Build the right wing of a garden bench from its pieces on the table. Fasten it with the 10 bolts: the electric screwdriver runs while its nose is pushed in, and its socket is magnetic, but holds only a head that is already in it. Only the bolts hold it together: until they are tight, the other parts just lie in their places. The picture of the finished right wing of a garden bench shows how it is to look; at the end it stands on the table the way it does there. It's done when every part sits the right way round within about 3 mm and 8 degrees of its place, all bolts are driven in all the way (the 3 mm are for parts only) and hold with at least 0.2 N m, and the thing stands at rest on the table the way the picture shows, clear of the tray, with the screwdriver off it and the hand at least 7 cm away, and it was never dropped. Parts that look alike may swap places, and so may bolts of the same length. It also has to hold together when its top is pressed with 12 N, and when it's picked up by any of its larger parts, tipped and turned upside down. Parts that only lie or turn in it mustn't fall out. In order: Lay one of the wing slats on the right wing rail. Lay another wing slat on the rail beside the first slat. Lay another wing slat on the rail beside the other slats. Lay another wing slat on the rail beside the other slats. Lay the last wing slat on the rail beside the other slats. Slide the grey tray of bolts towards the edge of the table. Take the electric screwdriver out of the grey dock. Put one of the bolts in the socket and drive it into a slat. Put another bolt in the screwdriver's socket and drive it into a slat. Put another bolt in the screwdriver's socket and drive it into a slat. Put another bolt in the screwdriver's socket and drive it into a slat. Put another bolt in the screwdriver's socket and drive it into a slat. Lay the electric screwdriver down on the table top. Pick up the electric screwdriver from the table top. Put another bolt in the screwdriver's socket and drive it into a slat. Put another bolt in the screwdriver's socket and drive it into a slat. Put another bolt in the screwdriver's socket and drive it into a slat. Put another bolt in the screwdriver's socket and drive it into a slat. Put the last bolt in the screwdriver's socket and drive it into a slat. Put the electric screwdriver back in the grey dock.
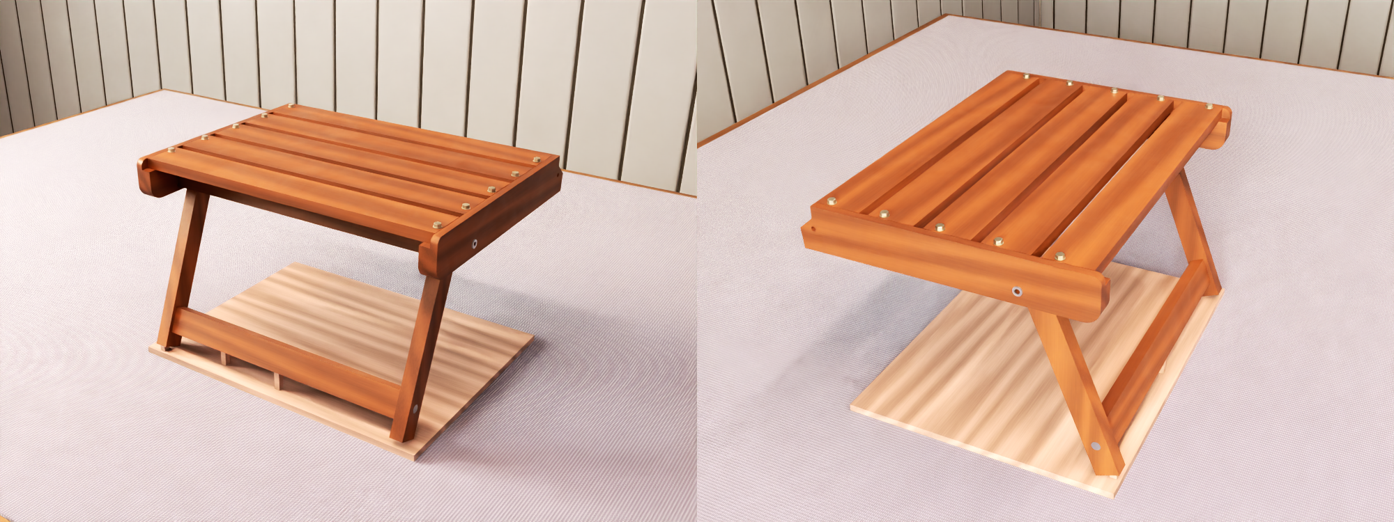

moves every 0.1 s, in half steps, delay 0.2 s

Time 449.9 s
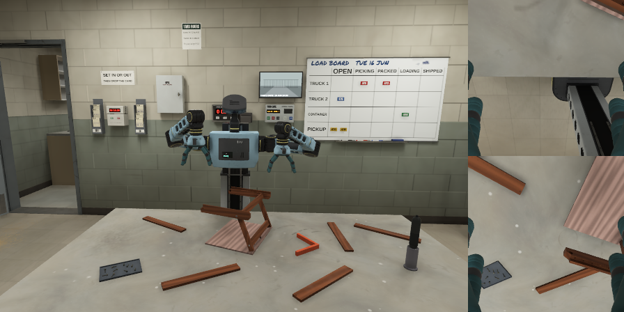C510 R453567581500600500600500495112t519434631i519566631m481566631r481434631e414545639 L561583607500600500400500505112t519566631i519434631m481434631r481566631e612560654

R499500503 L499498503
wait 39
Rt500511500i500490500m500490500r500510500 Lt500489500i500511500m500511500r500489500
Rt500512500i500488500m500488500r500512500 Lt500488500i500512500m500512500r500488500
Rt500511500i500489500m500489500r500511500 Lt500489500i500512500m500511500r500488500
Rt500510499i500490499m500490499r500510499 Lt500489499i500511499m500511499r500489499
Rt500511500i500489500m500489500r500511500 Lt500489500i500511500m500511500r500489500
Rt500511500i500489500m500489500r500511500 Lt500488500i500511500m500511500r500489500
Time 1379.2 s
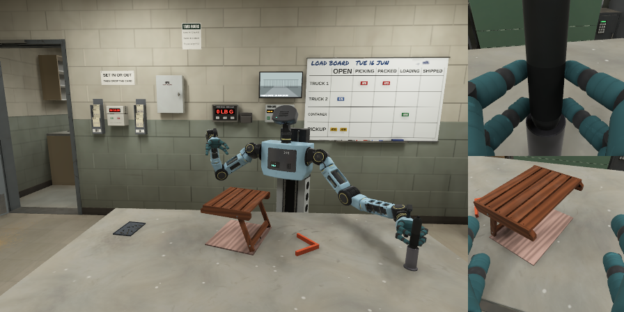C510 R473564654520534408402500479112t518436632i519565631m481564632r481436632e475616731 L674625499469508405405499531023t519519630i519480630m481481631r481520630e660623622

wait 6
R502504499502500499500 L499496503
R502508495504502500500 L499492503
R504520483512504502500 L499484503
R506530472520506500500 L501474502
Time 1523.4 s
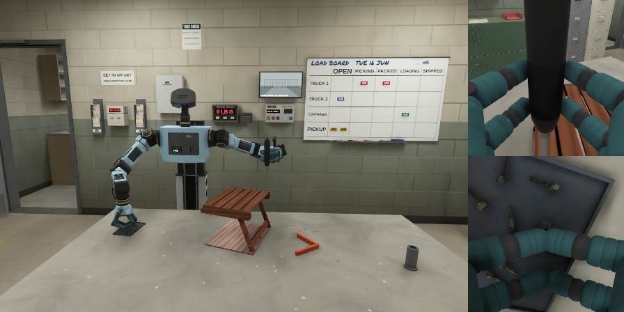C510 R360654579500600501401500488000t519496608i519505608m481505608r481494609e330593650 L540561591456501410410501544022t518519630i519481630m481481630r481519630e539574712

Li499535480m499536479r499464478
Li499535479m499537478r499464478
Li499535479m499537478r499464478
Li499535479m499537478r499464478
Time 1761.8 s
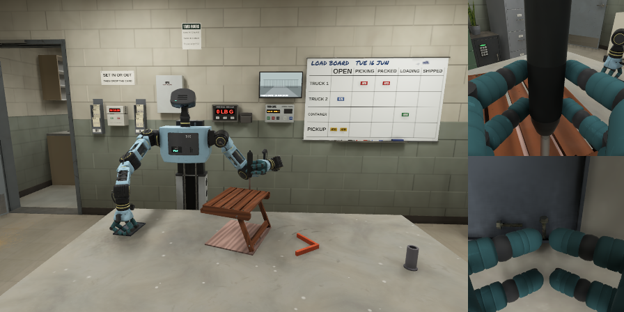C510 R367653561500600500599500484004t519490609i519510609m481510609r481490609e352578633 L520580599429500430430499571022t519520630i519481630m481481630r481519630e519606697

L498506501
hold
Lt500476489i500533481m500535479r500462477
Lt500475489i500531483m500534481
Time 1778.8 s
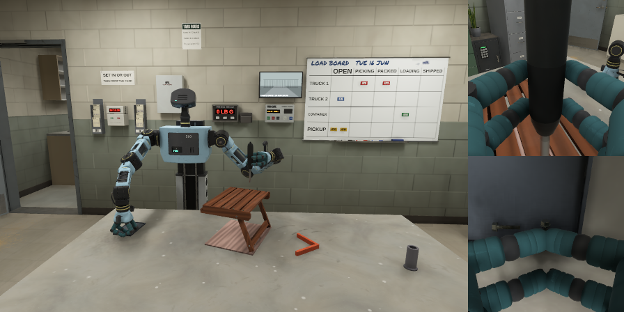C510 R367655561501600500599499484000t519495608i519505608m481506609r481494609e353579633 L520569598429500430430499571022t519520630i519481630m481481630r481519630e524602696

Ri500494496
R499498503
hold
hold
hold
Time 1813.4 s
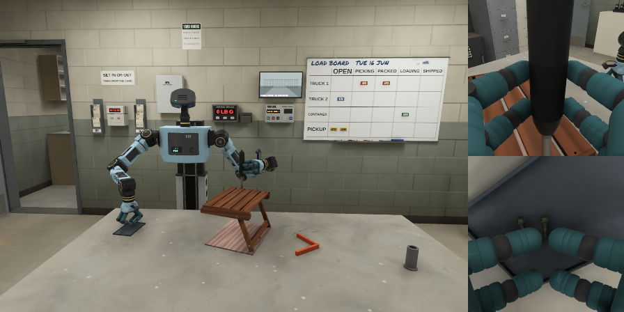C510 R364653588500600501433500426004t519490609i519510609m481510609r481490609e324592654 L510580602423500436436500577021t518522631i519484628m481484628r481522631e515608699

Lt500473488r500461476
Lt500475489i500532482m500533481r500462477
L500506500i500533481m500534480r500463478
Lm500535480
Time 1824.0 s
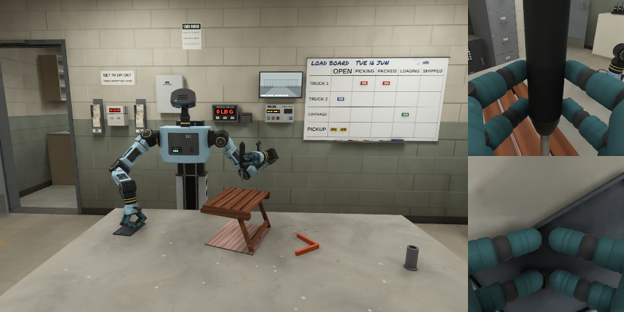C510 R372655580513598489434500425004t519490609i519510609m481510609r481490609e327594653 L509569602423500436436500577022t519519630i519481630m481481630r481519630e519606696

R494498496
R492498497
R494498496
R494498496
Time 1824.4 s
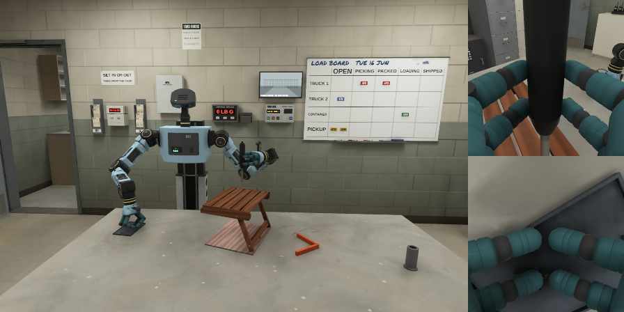C510 R371655579513598489434500425004t519490609i519510609m481510609r481490609e327594653 L509569602423500436436500577022t519519630i519481630m481481630r481519630e519606696

R494496496
R495490498
R494482500
R492476506
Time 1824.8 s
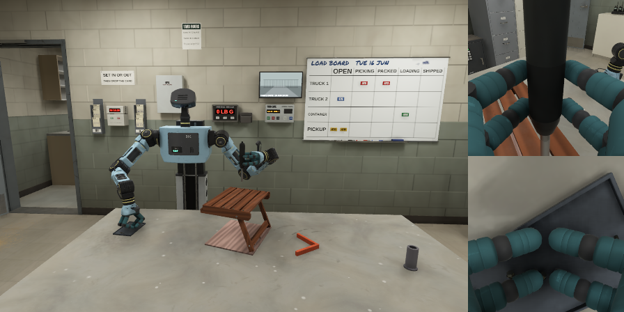C510 R370654578513598489434500425004t519490609i519510609m481510609r481490609e327594653 L509569602423500436436500577022t519519630i519481630m481481630r481519630e519606696

R490474508e483488501
R490476508
R492484508
hold
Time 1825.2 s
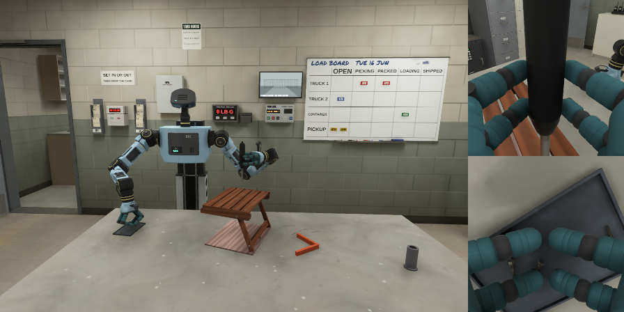C510 R369650579513598488434500425004t519490609i519510609m481510609r481490609e325592653 L509569602423500436436500577022t519519630i519481630m481481630r481519630e520606696

hold
R499498503
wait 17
R500500504500502500500
R499500507503506501500
R494502511505514502500
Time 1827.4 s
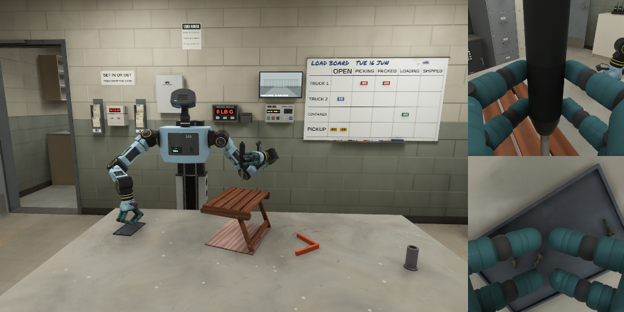C510 R369649579513598489434500425004t519490609i519510609m481510609r481490609e324592653 L509569602423500436436500577022t519519630i519481630m481481630r481519630e520606696

R492506516506522504500
R490508522509530505500
R488508524509534507500
R489508526512536508500
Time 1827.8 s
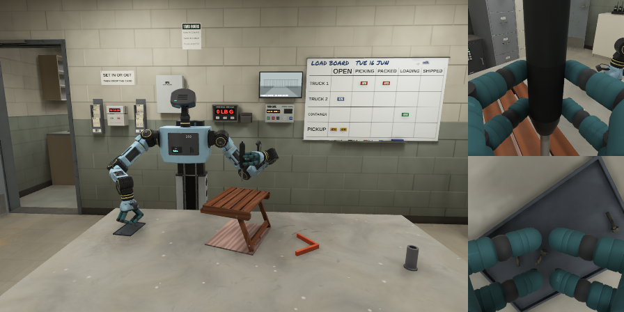C510 R368650581511599490429501429004t519490609i519510609m481510609r481490609e324592653 L509569602423500436436500577022t519519630i519481630m481481630r481519630e520606696

R489510526512536508500
R489510526512536508500 L499498503
R488510524509536507500
R491508521508530508500
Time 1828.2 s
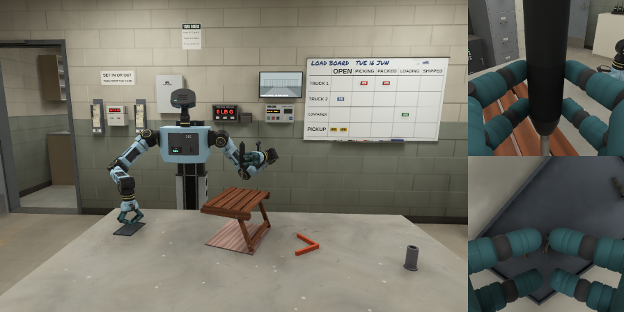C510 R366652585505600495415502448004t519490609i519510609m481510609r481490609e325594655 L509569602423500436436500577022t519519630i519481630m481481630r481519630e520606696

R492504516507522506500
R494502511
R496500506503506501500
hold
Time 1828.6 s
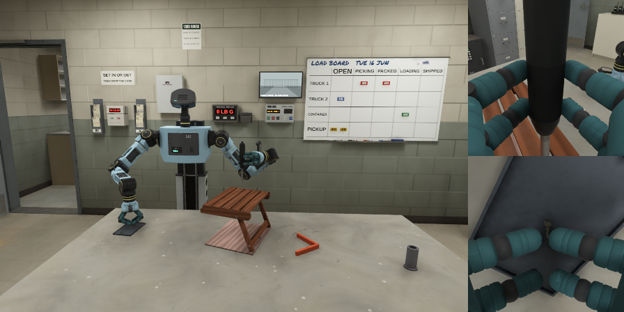C510 R365653588500600500407500463004t519490609i519510609m481510609r481490609e325595655 L510569602423500436436500577022t519519630i519481630m481481630r481519630e520606696

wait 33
Li501534481
Li501534481
Li501534481m501535480
Li501534481m501535480
Li501534481m501535480
Li501534481m501535480
Li501534481m501535480
Li501534481m501535480
Li501534481m501535480
Li501534481m501535480
Li501534481m501535480
R499502503 Li501534481m501535480
R499506503 Li501534481m501535480
R499512503 Li501534481m501535480
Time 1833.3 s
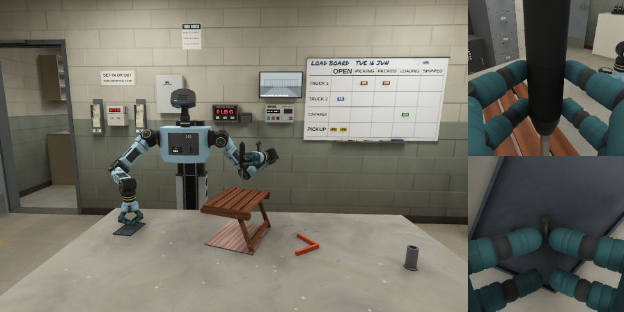C510 R364653589500600500407500464004t519490609i519510609m481510609r481490609e325595655 L510569602423500436436500577022t519519630i519481630m481481630r481519630e520606696

R497514503500498500500 Li501534481m501535480
R497514503 Li501534481m501535480
R499512503 Li501534481
R498510501 Li501534481
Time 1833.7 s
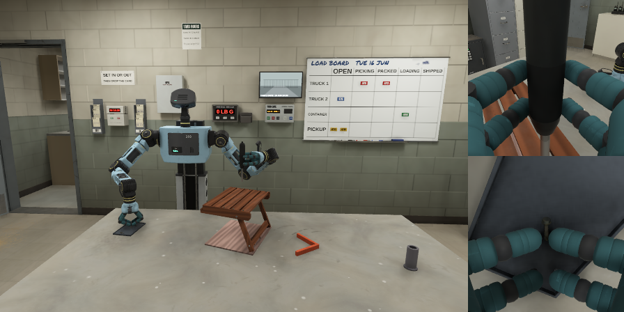C510 R364655589500600501407500464004t519490609i519510609m481510609r481490609e326595655 L510569602423500436436500577022t519519630i519481630m481481630r481519630e520606696

R498506501 Li501534481
R498506501 Li501534481
Li501534481
Li501534481r501463476
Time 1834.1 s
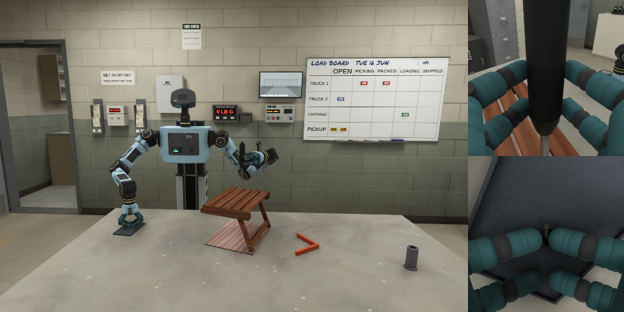C510 R364656589500600500407500464004t519490609i519510609m481510609r481490609e326595655 L510569603423500436436500577022t519519630i519481630m481481630r481519630e520606696

Rt500505501i500496501m500496501r500505501 Li501534481
Li501534481
R499504503i500496501m500496501 Li501534481m501536480r501463477
Rt500501499i500497498m500497498r500503498 Li501534481m501536480r501463477
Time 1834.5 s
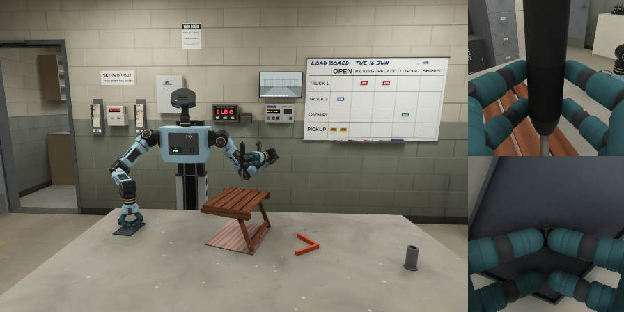C510 R364656589500600500407500464000t519493609i519507609m481508609r481493609e326596655 L510569603423500436436500577022t519519630i519481630m481481630r481519630e520606696

Rt500501498i500497497m500497497r500503497 Li501534481m501536479r501463477
Rt500503498i500496497m500495497r500504497 Li501534481m501536479r501463477
Li501534481m501536479r501463477
Rt500502500i500497500 Li501534481m501536479r501463477
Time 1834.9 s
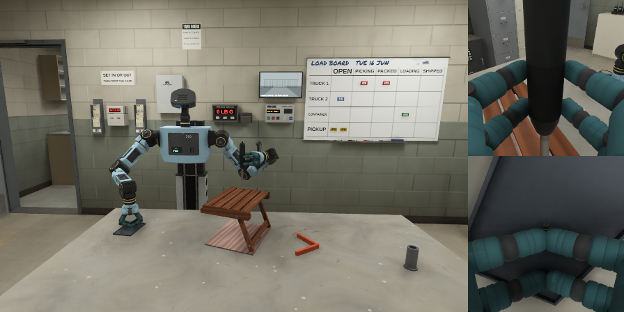C510 R364657589500600500407500464000t519495608i519505607m481506608r481494608e326596655 L510569602423500436436500577022t519519630i519481630m481481630r481519630e520606696

Li501534481m501536479r501463477
Ri500497499 Li501534481m501536479r501463477
Li501534481m501536479r501463477
Li501534481m501536479r501463477
Li501534481m501536479r501463477
R499502503 Li501534481m501536479r501464477
R499500503 Li501534481m501536479r501464477
R499496503 Li501534481m501536479r501463477
R499492503 Li501534481m501536479r501464477
R498488501t500502499 Li501534481m501536479r501464477
R496488502t500502498i500496498r500505497 Li501534481m501536479r501464477
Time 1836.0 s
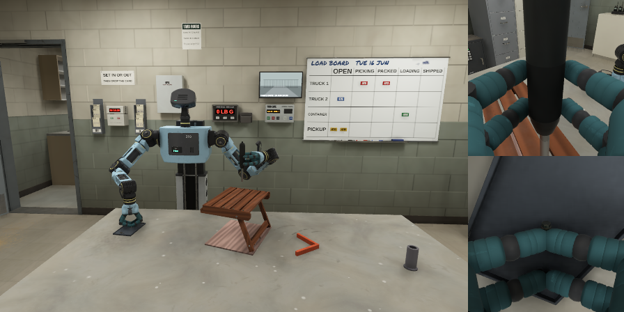C510 R364656589500600500407500464000t519495608i519505608m481506609r481494609e326596655 L510569602423500436436500577022t519519630i519481630m481481630r481519630e520606696

R497490503t500503498i500495497m500495496r500506496 Li501534481m501536479r501464477
Rm500494496 Li501534481m501536479r501464477
Rt500504497i500494496r500507495 Li501534481m501536479r501464477
Rm500493495 Li501534481m501536479r501464477
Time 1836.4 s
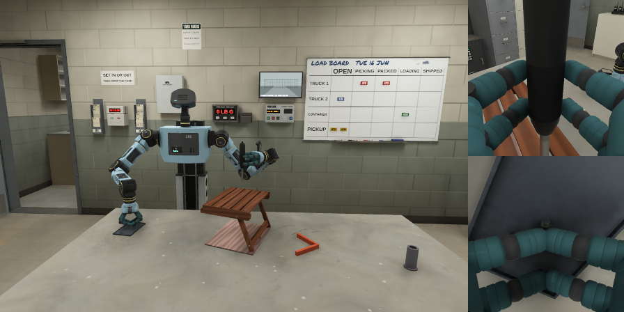C510 R364655589500600500407500464000t519495608i519505608m481506609r481494608e325595655 L510569602423500436436500577022t519519630i519481630m481481630r481519630e520606696

Li501534481m501536479r501464477
Li501534481m501536479r501464477
Li501534481m501536479r501464477
Li501534481m501536479r501464477
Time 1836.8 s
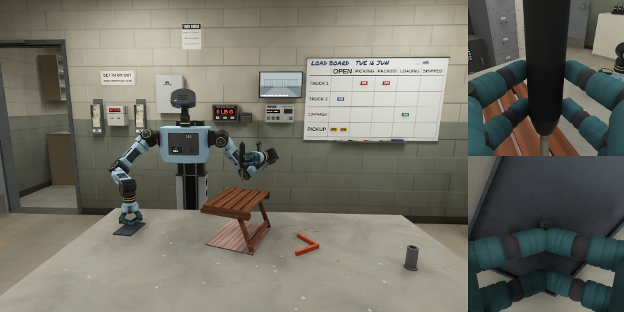C510 R364654589500600501407500464000t519495608i519505608m481506608r481495608e325595655 L510569602423500436436500577022t519519630i519481630m481481630r481519630e520606696

Li501534481m501536479r501464477
Li501534481m501536479r501464477
Li501534481m501536479r501464477
Rt500502499i500497498m500496498r500504498 Li501534481m501536479r501464477
Lt499478491i501534481m501536479r501464477
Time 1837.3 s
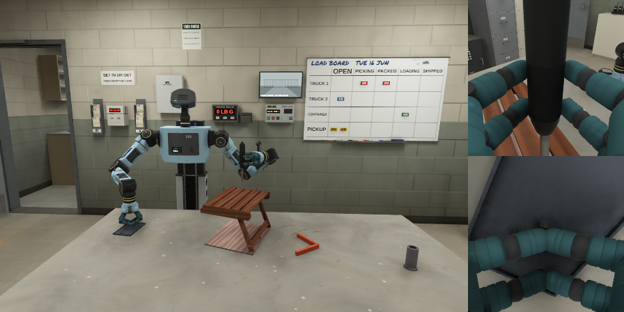C510 R364654589500600501407500464000t519496608i519504608m481506609r481494609e325595655 L510569602423500436436500577022t519519630i519481630m481481630r481519630e520606696

Li501534481m501536479r501464477
Li501534481m501536479r501464477
Li501534481m501536479r501464478
Li501534481m501536479r501464478
Li501534481m501536479r501464478
Lt501478491i501534481m501536479
Li501534481m501536479
Li501534481m501536479
Li501534481m501536479
Li501534481m501536479
Li501534481
Li501534481
Li501534481
Li501534481
Li501534481
Li501534481
Li501534481
Li501534481
Li501534481
Li501534481
R498498501 Li501534481
R498494501 L494494500503500501500i501534481
R498486501 L487494499507500501500i501534481r501464478
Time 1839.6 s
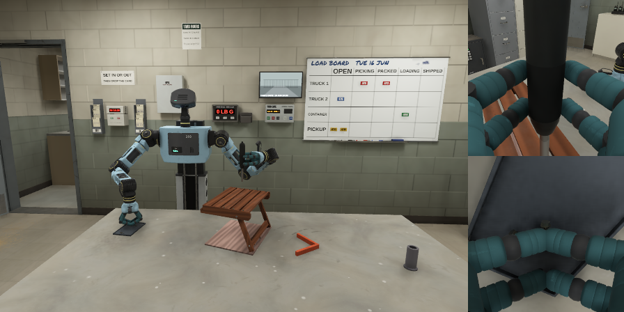C510 R364654589500600501407500464000t519496608i519504608m481506609r481494609e325595655 L510569602423500436436500577022t519519630i519481630m481481630r481519630e520606696

R499476503 L472500494514500503500i501534481r501464478
R500466506 L454510489522502506500i501534481r501464478
R504456520500496500500 L431524479529502507500i501534481r501464478
R510452535500494500500 L412538472534502510500r501464478e508490508
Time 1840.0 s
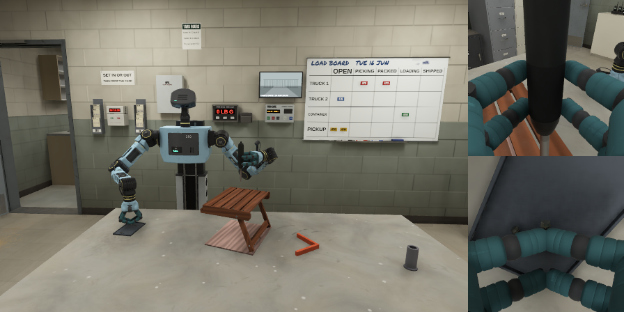C510 R364651589500600500407500464000t519496608i519504608m481506609r481494609e325594655 L506569601423503437437493577022t519519630i519481630m481481630r481519630e520605697

R516454550500490500500 L402548467537500511500t500478491m501536478r501464478
R521458556500490500500 L397554467537500511500r501464478
R523468551502490499500 L397558467539500510500r501464478
R522476538502492499500m500495497r500505497e491496504 L397558465539500510500r501464478
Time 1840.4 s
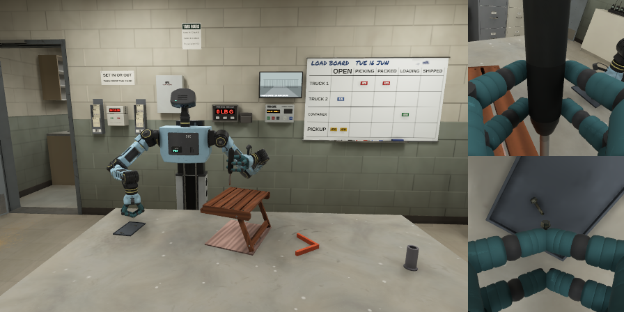C510 R367643596500600500409500459000t519496609i519505609m481506609r481494609e321593658 L490577595422511439438473574022t519519630i519481630m481481630r481519630e522603697

R517486521502494499500t500503498i500496497m500495496r500506496 L397558465539498510500r501464478
R511494506i500495497m500494496 L397558465539496510500r501464478
Ri500494496m500493495r500507495 L395558466539496510500
L395558466541496509500
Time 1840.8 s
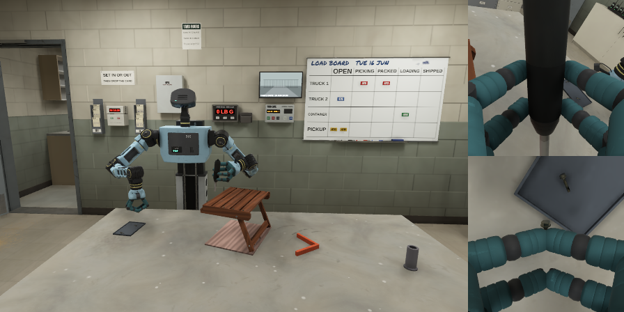C510 R370640600500600500410500456000t519496608i519505609m481506609r481494609e320593658 L472588588421520442440453565022t519519630i519481630m481481630r481519630e524602692

R501498502t500504497i500494495 L395558466540494507500
Rm500493495r500507495 L397558465540494507500
L397558467538492508500i501535481
L397558467538492508500i501535481
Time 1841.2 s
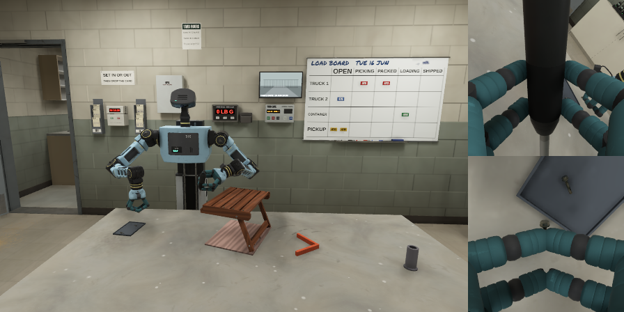C510 R371640600500600500410500456000t519496608i519504609m481506609r481495609e320593658 L454598582421529446442436550022t519519630i519481630m481481630r481519630e524602681

L397556465537490506500
L397556465539490505500m501537478
L395556466539490505500i501535480
L393558467539490505500
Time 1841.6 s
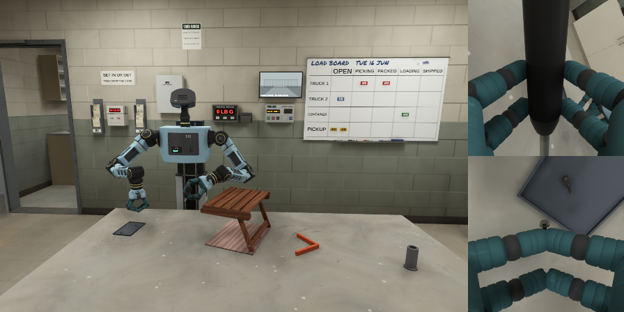C510 R371640600500600500410500456000t519496608i519504609m481506609r481495609e320593658 L437609575422537450443424531022t519519630i519481630m481481630r481519630e514606669

L393558467539488505500
L395558466538488504500
L395558466538486504500
L395558466536486502500
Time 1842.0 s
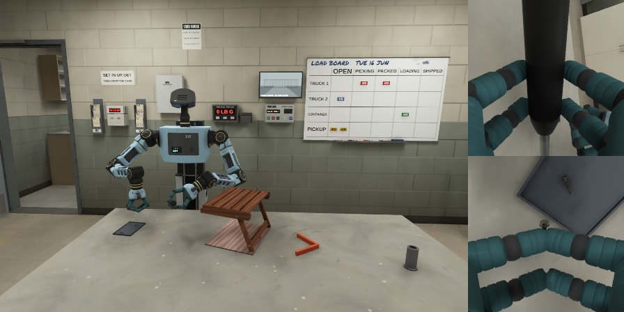C510 R370640600500600500410500456000t519496608i519504608m481506609r481495609e320593658 L419620569423546455445417509022t519519630i519481630m481481630r481519630e499609659

L396556468536486502500
L400552473534486503500
L411548485531486502500
L424540499524490501500
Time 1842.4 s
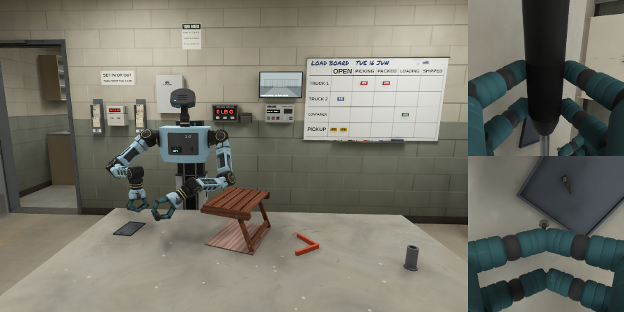C510 R370640600500600500410500456000t519496608i519504608m481506609r481495609e320593658 L401631562425553460447416487022t519519630i519481630m481481630r481519630e482608650

L443530513515492500500
L461520521
L477512523504498500500
L489506520
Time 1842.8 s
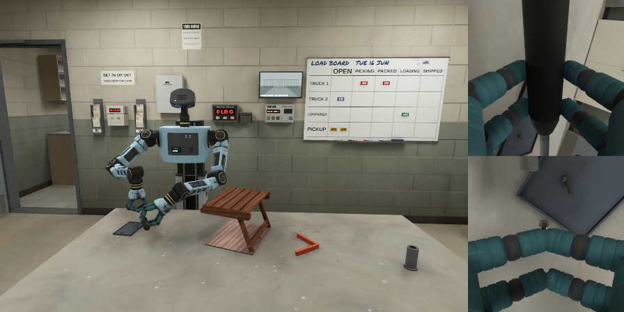C510 R370640600500600500410500456000t519496608i519504608m481506609r481495609e320593658 L390637563427557463449418475022t519519630i519481630m481481630r481519630e472606648

L495500513500500500500
hold
hold
hold
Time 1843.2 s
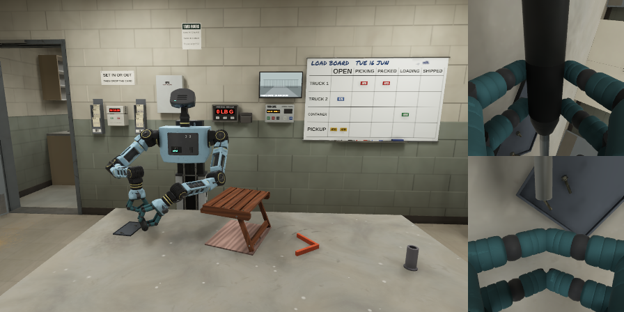C510 R370640600500600500410500456000t519496608i519504608m481506609r481495609e320593658 L388638565427558463449418474022t519519630i519481630m481481630r481519630e472607649

hold
hold
hold
hold
hold
hold
hold
hold
hold
hold
hold
hold
hold
hold
hold
Lm500537477
hold
hold
hold
hold
hold
hold
hold
hold
hold
hold
hold
hold
hold
hold
hold
hold
Lr500465479
hold
hold
hold
hold
hold
hold
hold
hold
hold
hold
hold
hold
hold
Li500535479
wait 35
Lm500537476
hold
hold
Lt500479492
hold
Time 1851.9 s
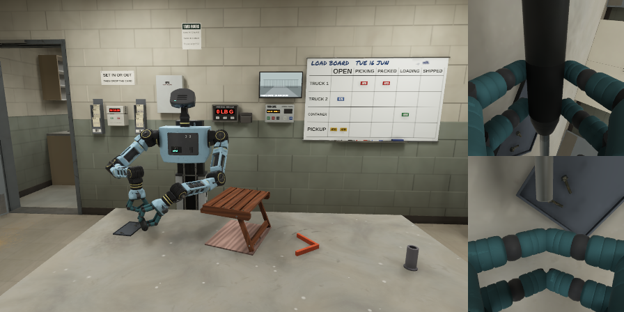C510 R370640600500600500410500456000t519496608i519504608m481506609r481495609e320593658 L388638565427557463449418474021t519519630i519481630m481481630r481519630e472607649

Lm500537477
Lt500479491
hold
hold
hold
hold
hold
Lr500465480
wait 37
Lt500478491
hold
hold
hold
hold
Rt500505496i500492494m500491493r500509493
R500502500500496500500t500508493i500487489m500486488r500514488 L507496495
R498504496500492500500t500509492i500486487m500484486r500516486 L513492484
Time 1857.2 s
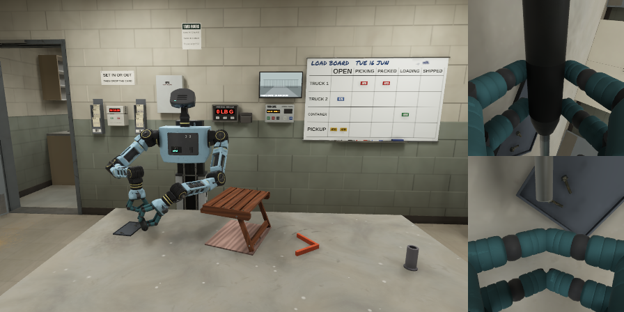C510 R370640600500600500410500456000t519496608i519504608m481506609r481495609e320593658 L388638565427558463449418474022t519519630i519481630m481481630r481519630e472607649

R495508489500484500500i500486487 L523486462
R493514483500476500500m500484485r500516485 L532480441
R488520477500468500500t500506495i500490491m500488490r500511490 L543474421
R487526473500464500500t500499499i500499497m500497496r500502496 L549472410
